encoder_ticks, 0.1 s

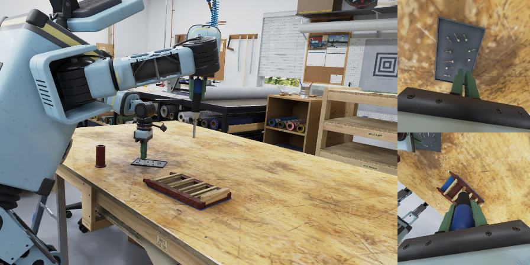R joints 133 33 -88 86 -76 102 -6, 539 -185 342, -1 0 -100, 87 -49 -1, 32. L joints 103 27 -97 92 78 -78 -163, 506 110 42, 0 1 -100, -77 -63 -1, 6. Torso joints 417. Base. Camera -310 -1119 447, 67 72 -19, 74 -67 6
3561,2429,1042,3026,1187,3210,1975,32,3221,2350,947,3095,2935,1156,193,6,417,0,0,2048

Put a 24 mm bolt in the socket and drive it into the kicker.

3559,2429,1040,3026,1186,3209,1976,0,3272,2341,866,3097,2978,1217,96,8,419,0,0,2048
